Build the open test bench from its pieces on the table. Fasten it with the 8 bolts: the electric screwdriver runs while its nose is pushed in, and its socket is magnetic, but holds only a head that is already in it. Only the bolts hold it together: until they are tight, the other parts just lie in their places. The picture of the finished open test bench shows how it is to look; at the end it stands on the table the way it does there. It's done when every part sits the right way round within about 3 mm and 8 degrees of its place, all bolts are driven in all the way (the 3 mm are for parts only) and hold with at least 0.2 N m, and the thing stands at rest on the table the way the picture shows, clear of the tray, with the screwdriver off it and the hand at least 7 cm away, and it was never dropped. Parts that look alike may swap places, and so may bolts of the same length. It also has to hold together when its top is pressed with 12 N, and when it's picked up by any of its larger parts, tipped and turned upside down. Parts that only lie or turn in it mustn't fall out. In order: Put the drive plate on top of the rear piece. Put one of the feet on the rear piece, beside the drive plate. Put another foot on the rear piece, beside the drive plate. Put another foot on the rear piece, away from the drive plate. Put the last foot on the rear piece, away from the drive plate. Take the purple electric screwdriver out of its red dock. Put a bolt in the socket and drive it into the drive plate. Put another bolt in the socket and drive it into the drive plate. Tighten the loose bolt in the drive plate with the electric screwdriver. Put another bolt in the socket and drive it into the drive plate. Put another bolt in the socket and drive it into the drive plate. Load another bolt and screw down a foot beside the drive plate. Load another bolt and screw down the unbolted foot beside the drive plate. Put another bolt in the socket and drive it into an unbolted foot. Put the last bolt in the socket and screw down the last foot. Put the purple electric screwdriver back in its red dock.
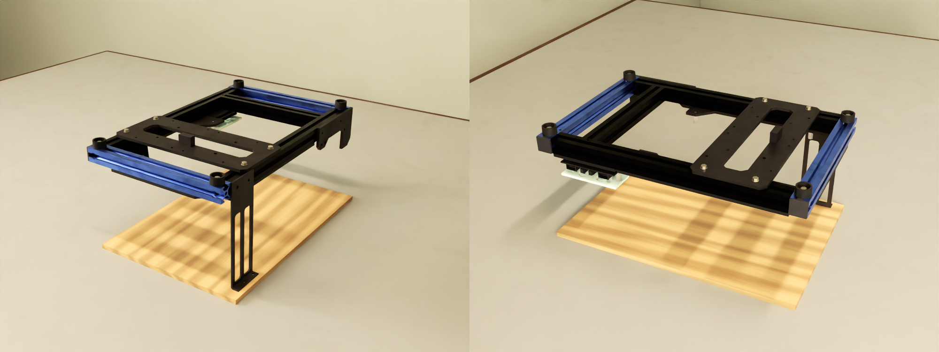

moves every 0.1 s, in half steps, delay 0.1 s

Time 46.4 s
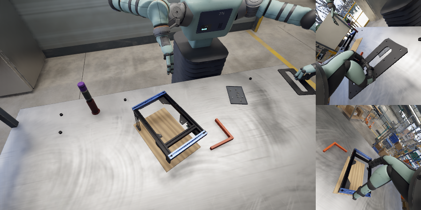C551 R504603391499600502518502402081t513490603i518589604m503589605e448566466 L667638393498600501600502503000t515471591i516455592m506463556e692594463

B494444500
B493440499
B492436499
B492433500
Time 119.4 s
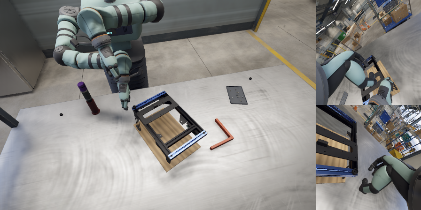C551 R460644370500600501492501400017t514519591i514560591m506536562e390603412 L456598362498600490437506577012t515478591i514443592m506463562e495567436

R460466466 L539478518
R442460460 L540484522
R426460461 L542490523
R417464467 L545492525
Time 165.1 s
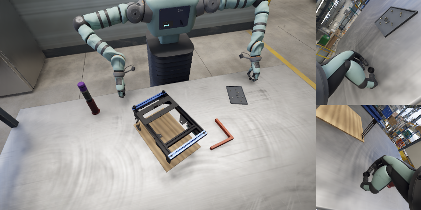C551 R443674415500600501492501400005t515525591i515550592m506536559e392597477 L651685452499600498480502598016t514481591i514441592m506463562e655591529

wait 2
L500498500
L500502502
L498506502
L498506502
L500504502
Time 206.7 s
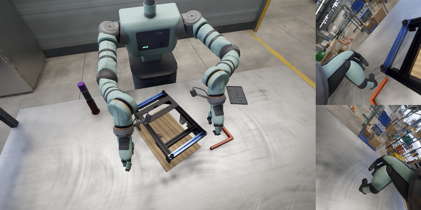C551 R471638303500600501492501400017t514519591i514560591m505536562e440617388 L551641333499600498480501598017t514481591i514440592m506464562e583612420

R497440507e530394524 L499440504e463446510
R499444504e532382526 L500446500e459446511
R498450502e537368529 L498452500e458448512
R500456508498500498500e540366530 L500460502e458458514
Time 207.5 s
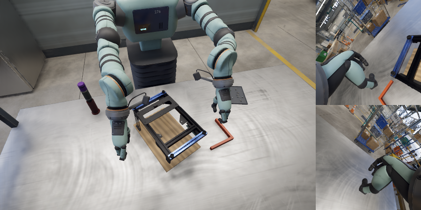C551 R471617304500600500492500400017t514519591i514560591m505536562e450576397 L551622334498600499480501598017t514481591i514440592m506464562e572595424

hold
hold
hold
Ri500500501
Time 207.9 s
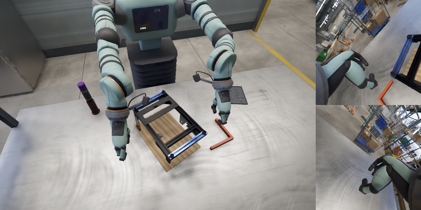C551 R471618303500600500492500400017t514519591i514560591m505536562e450577397 L551624333498600499480501598017t514481591i514440592m506464562e572596424

Rt500497504i499504506m499500505
Rt500489511i500514513m499506522
Rt500478513i502524512m498528538
Rt501476507i503522505m499547535
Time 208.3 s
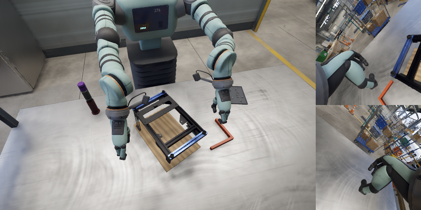C551 R471617304500600499492499400024t514515596i513566599m504536571e450577397 L551623334498600498480501598017t514481591i514440592m506464562e572596424

Rt499483502i502509501m500542520
Ri502505499m499526504
Rt499496499m500514499
Rm500508500
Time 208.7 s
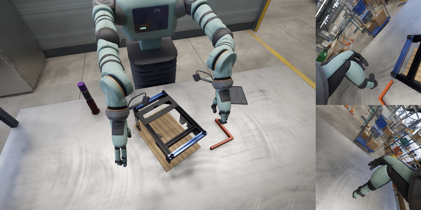C551 R471617304500600499492499400081t513491604i517588605m504582606e450577397 L551623334498600498480501598017t514481591i514440592m506464562e572596424

Rm500504500
hold
hold
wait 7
R495492505496500501500
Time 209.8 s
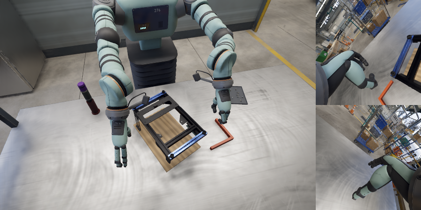C551 R471617304500600499492499400081t513489603i517588605m504590605e450577397 L551623334498600498480501598017t514481591i514440592m506464562e572596424

R489484496491500504500
R482474485482500510500e496512499
R481462478472500514500
R479450472464500520500
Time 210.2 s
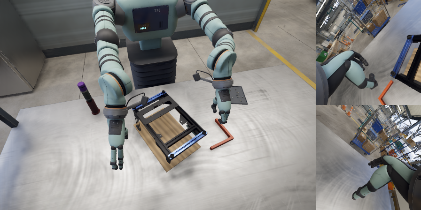C551 R469613300495599490492489401081t513489603i517588605m504590605e449578396 L551623334498600498480501598017t514481591i514440592m506464562e572596424

R485436469454498525500
R496424472446492526500
R513414483439488530500
R532412495433480531500
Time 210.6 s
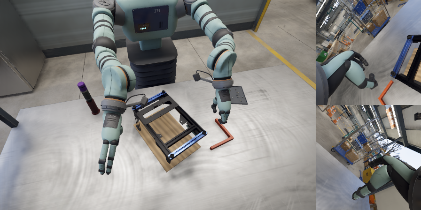C551 R466599291478587456501455411081t513489603i517588605m504590605e445585396 L551623334498600498480501598017t514481591i514440592m506464562e572596424

R533432503438468514500
R507476505455454483500
R466512505474446465500e389548508
R408536508479452488500
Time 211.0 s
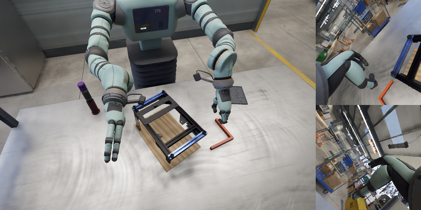C551 R471589289488563424519426435081t513489603i518588605m504590605e432597396 L551623334498600498480501598017t514481591i514440592m506464562e572596424

R354558518469460536500
R332570538459464573500
R336576565454464588500
R352578590457460590500e369502583
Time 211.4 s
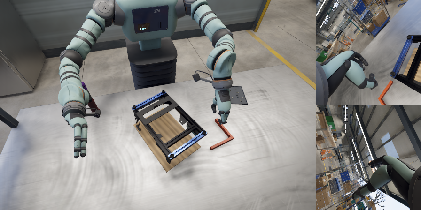C551 R439601293502542409560427468081t513489603i518588605m504590605e400604404 L551623333499600498480501598017t514481591i514440592m506464562e572596424

R368578616458454587500e376474589
R383570637461448581500
R399564654467444573500e409442590
R412554665475440561500e427424584
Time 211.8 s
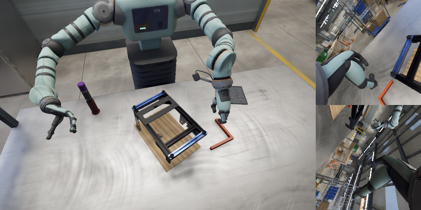C551 R411616319516517403596476512081t513489603i518588605m504590605e372601425 L551623334499600498480501598017t514481591i514440592m506464562e572596424

R422540671480440549500e445416576
R432524673486440538500
R443504666491442525500e477414552
R454488654497448513500 Le495506495
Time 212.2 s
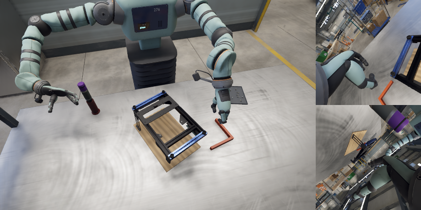C551 R397623356551515415584513553081t513489603i518588605m504590605e358582444 L551623334499600499480501598017t514481591i514440592m506464562e572595424

R461474638499456506500
R471468619502462500500
R479456599505470495500
R485460581506478492500
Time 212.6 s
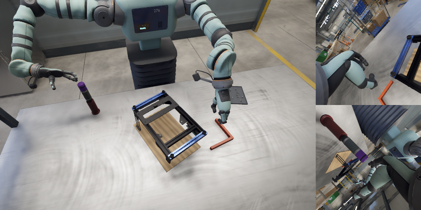C551 R390618384573518434564515575081t513489603i518588605m504590605e358563452 L551623333499600499480501598017t514481591i514440592m506464562e571596424

R490460564505484493500
R494466546503488493500
R499474531503492495500
R500484516503494497500
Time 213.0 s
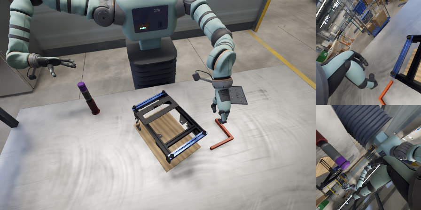C551 R388611396580516442557510581081t513489603i518588605m504590605e362552454 L551623334499600498480501598017t514481591i514440592m506464562e571596424

R500492508
hold
hold
hold
hold
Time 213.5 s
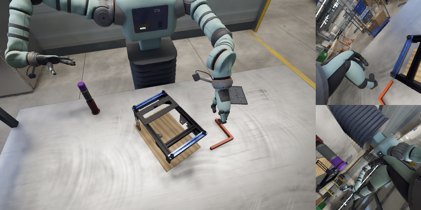C551 R388610397581516444556508583081t513489603i518588605m504590605e362551454 L551623334499600498480501598017t514481591i514440592m506464562e571596424

hold
R503500503
R503516503
R503536503
R500562502
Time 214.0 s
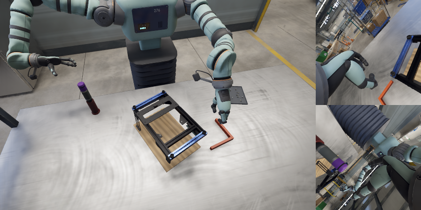C551 R388613397581516444556508583081t513489603i518588605m504590605e362552454 L551623334499600498480501598017t514481591i514440592m506464562e571596424

R500580502
R501588504498502500500
R503590503
R503588503500500500500
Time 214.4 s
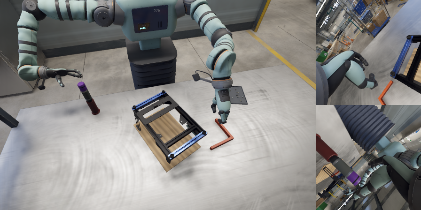C551 R388632397581515443556508582081t513489603i518588605m504590605e357567453 L551623334499600498480501598017t514481591i514440592m506464562e571596424

R503580503
R501560504
R501538504
R503516505
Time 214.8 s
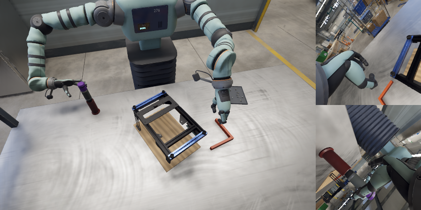C551 R388648397581515444556508583081t513489603i518588605m504590605e355584452 L551623334499600498480501598017t514481591i514440592m506464562e571596424

R503502503
hold
hold
hold
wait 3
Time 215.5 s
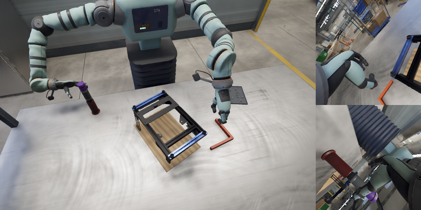C551 R388649398581515444556508583081t513489603i518588605m504590605e356586452 L551623334499600498480501598017t514481591i514440592m506464562e571596424

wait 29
R504496501
R510498498
R518500490
R531502483
R540504477
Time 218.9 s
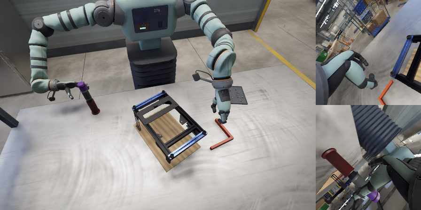C551 R390650396581515444556508583081t513489603i518588605m504590605e356587452 L551623334499600498480501598017t514481591i514440592m506464562e571596424

R545506473
R547506473
R545504473
R542502476
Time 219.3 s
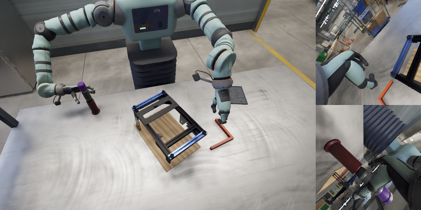C551 R401652389581515444556508583081t513489603i518588605m504590605e357591449 L551623334499600498480501598017t514481591i514440592m506464562e571596424

R536502480
R529502483
R524502487
R519500492
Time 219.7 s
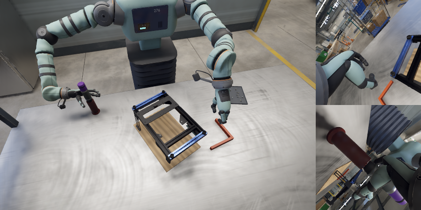C551 R407653385581515444556508583081t513489603i518588605m504590605e359595446 L551623334499600498480501598017t514481591i514440592m506464562e571596424

R513498495
R508496498
R504496501
hold
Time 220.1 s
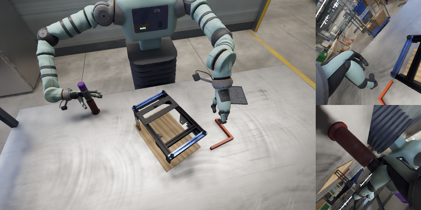C551 R410654383581515444556508583081t513489603i518588605m504590605e359597445 L551623334499600498480501598017t514481591i514440592m506464562e571596424

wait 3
Rt501505502i500489502m500496500
Rt507521504i500461496m500478498
Rt512542498i500447473m501449476
Rt513554486i501462450m501451457
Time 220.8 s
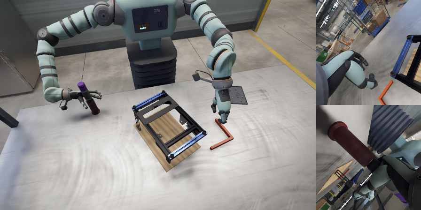C551 R410654383581515444556508583069t515496605i517572608m504582605e359597445 L551623334499600498480501598017t514481591i514440592m506464562e571596424

Rt508540483i501488455m501472456
Rt504524485i500501478m500493475
Rt502513490i500503486m500500484
Rt501510492i500504485m500501484
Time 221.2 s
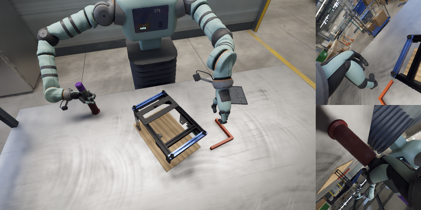C551 R411653382581515444556508582000t528545593i518532568m504533568e360597445 L551623333498600499480501598017t514481591i514440592m506464562e571596424

Rt500511491i500505484m500502483
R495496505500500500500t499509494i500507484m500503483
R495494505t499508495i500508483m500504483
R497486507t499506496i500509483m500505482
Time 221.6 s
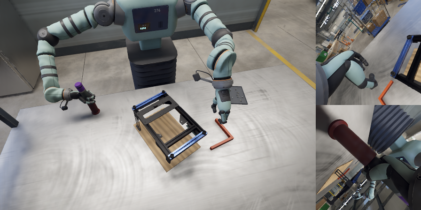C551 R411653382581515443556509582000t530551587i517531566m505532566e359597445 L551623334499600498480501598017t514481591i514440592m506464562e571596424

R497472507t499506495i500508483m500506481
R497456507t499507495
R499440506i500508482m500508481
R503430503t498507496
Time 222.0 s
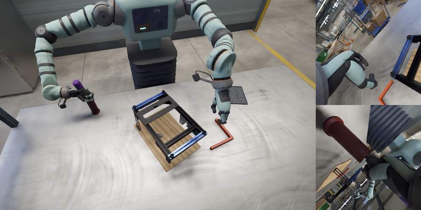C551 R410649383581515443556509582000t529553585i517530565m505531564e358592446 L551623333499600499480501598017t514481591i514440592m506464562e571596424

R505422503m500508480
R505420503t498507496m500508481
R503424503m500508480
R501434504t498508496i500508482
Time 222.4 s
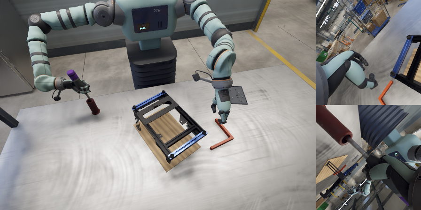C551 R410633383581515443556509582000t529554586i516530565m505531564e357580448 L551623333499600499480501598017t514481591i514440592m506464562e571596424

R501450504m500508479
R500468502i500508481
R500484502
Rt498509494
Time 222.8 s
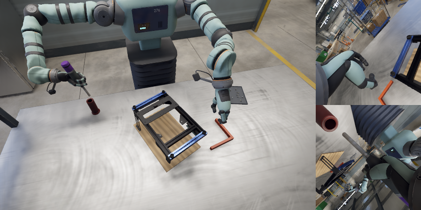C551 R410623383581515443556508582000t529554587i516530564m505530564e357572449 L551623334499600498480501598017t514481591i514440592m506464562e571596424

hold
R503496503m499508479
Rt498509493i501508480m499508478
R503494503500500502500
Rm500508478
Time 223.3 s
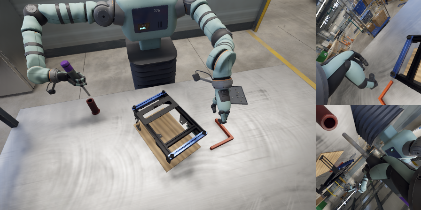C551 R411622383581515443556508582000t529554586i516529564m504530563e357572449 L551623334499600498480501598017t514481591i514440592m506464562e571596424

R501496504
Rt498509494i500508480m500508477
hold
Ri500508479
hold
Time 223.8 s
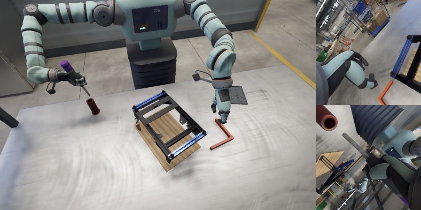C551 R410622383581515443556508582000t529554586i516529564m504529563e357572449 L551623334499600498480501598017t514481591i514440592m506464562e571596424

hold
Rt498510493i500508479
hold
Ri500508478
hold
hold
hold
hold
Rm501509477
hold
Rt497510493
Rm500509477
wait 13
Rm499509477
Rt497511493
hold
hold
Rm500509477
hold
hold
hold
hold
Rt498510492
hold
Ri501508478
hold
hold
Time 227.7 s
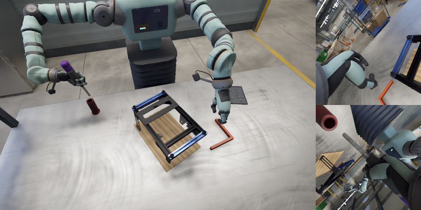C551 R410622383581515443556508582000t530555585i516528563m504528563e357572449 L551623334499600498480501598017t514481591i514440592m506464562e571596424

hold
Rm500509477
Rt498509494i500508478
hold
hold
hold
hold
hold
Rt498509495
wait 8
Rm501509477
hold
hold
Rm500509477
hold
Rt498510493
hold
hold
hold
hold
hold
Rm499509477
hold
hold
hold
Ri499508478
hold
hold
L501496504t500498500i500503500
R500488502m500509477 L494498510496502501500t501495500i501505500
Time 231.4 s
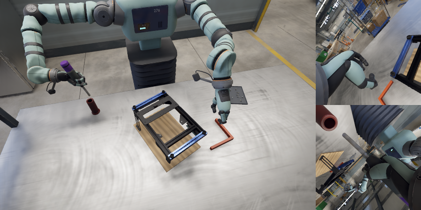C551 R410622383581515443556508582000t530555586i516528563m504528562e357572449 L551623334499600498480501598017t514481591i514440592m506464562e571596424

R500480502 L486500520489504505500i501505500
R498470502 L476502532481510508500i501505500
R498460502i500508478 L467504544474514510500t500498500i500503500
R504456501504500499500 L456508553466516514500t500498500
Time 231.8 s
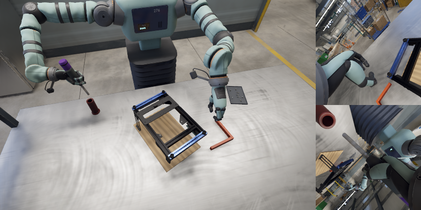C551 R410619382581515443556508582000t530555586i516528563m504528562e357569450 L547624337496599491484509598010t515477591i515446592m506464562e576601427

R514460499507502494500 L448510559463518517500t500498500
R534470496513504485500 L446512561463520517500t500498498i500505498m500500499
R556482494519506477500 L446512559462520515500t501492496i502510495m500500498
R576492491526508472500 L445512557460520515500t500499500i500499500m499500500
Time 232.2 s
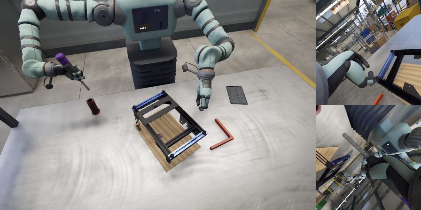C551 R413612381581513443558500582000t530555586i516528563m504528562e358567450 L536626348483592466494534594006t515474590i515448591m506464562e585617440

R588498489529510467500m501509477 L443512558461520517500
R592502488531510464500 L443514558461520517500t500503502m500500501
R592504490533510464500t498509493 L446514559461520517500t500502501
R592506492533510464500 L445514557461520517500
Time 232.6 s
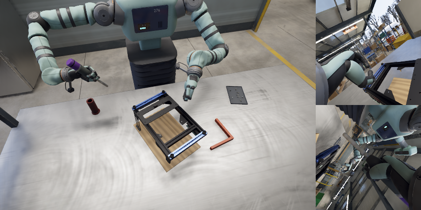C551 R431613378580506440559469575000t531555586i516528563m505527561e358581445 L523629359466576444501560580004t515472590i515448591m505464562e585632454

R592508492531510464500i501508478m500511479e524588472 L445514557460520515500
R592512492531512464500 L445514557460520515500
R592514490533512466500 L445512555460520515500
R588516492532510468500 L449508546466516514500
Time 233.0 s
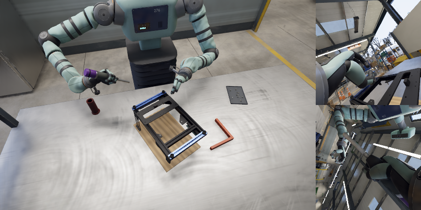C551 R451616375576498435550437559000t531555585i516528563m505526560e363602439 L510631370449553432504580559005t515473591i515448591m505464562e577646469

R585518497528508471500t498508495 L452506533472514512500
R574518502521506477500m499512480e555578490 L458500515481510508500
R559514509513506485500 L468494503489506505500
R540510512507504494500 L477492497
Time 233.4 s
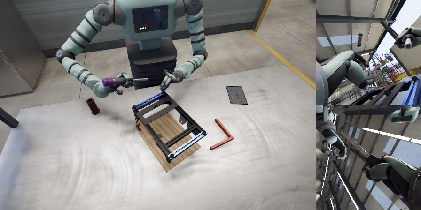C551 R469621373571495430535416542000t531555585i516528563m505525560e375622436 L499632377439533428501591541005t515473591i515448591m505464562e565653478

R523504511m500513481 L485494497
R510500510
Rm500513482 L498496502
hold
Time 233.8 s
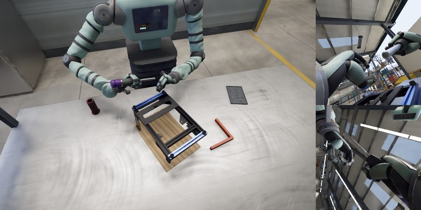C551 R475623375570495429533414539000t531555585i516528563m505525560e379627437 L495631376438531428501592539005t515473591i515448591m505464562e561654477

R502496502
Rm500513483 L502496502
hold
hold
hold
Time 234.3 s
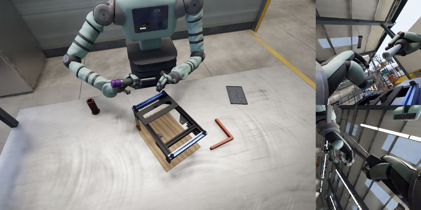C551 R475623375570495429534414539000t531555585i516528563m504526560e379627437 L495631376438531428501592539005t515473591i515448591m505464562e561654476

Rm499513483
Ri502508478m499513484
hold
hold
Rm500513484
hold
Rm500513485
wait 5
Rm500513485
Ri501508478
hold
hold
Rm499513486
hold
hold
hold
hold
Rt497509495
hold
hold
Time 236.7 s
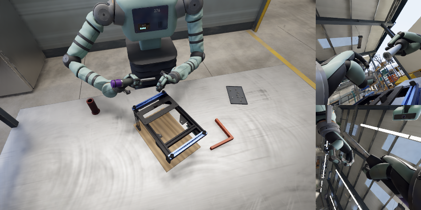C551 R475623375570495429534414539000t530555586i516528563m504527562e379627437 L495631376438531428501592539005t515473591i515448591m505464562e561654476

hold
Rm500513485 L505498505
L515500511504494501500
L531504518511488504500
Ri502508478 L553510527518478506500
L570514538522470505500
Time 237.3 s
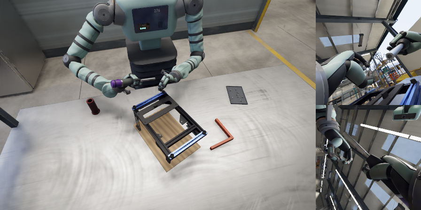C551 R475623375570495429534414539000t530555586i516528563m504527562e379627437 L498632378441534427498590543005t515473591i515448591m505464562e562655480

L579518544526468506500e495510577
L585520542528466508500
L585520542528464508500
L585520540528464508500
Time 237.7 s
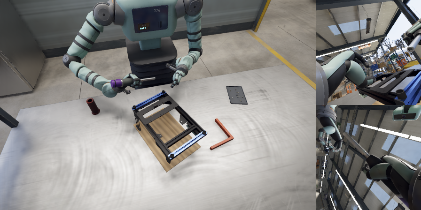C551 R475623375570495429534414539000t530555586i516528563m504527562e379627437 L516637386456546423482580558005t515473591i515448591m505464562e561657496

Rm500513486 L585520540528464508500e489498552
L585518540528464508500e497496542
L587518540528462508500
L587522540528462508500e492498526
